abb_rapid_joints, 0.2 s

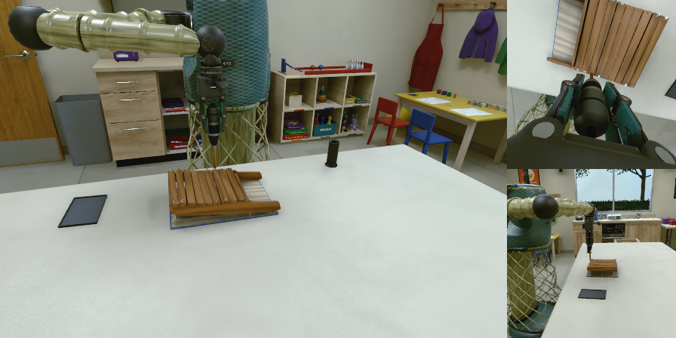R joints 92 39 86 126 90 87 -103, 558 -44 218, 0 0 -100, 18 -98 0, 35. Torso joints 677. Base. Camera 1463 4 517, -89 8 -45, 8 100 2
MoveAbsJ [92.1,39.0,85.9,126.2,89.6,87.0,-103.1], vmax, fine, tool0;
g_MoveTo 35.2;
Set_torso [676.7];
Set_base [0.0,0.0,0.0];

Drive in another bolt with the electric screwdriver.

MoveAbsJ [92.4,38.8,86.1,125.8,90.1,87.2,-103.3], vmax, fine, tool0;
g_MoveTo 25.3;
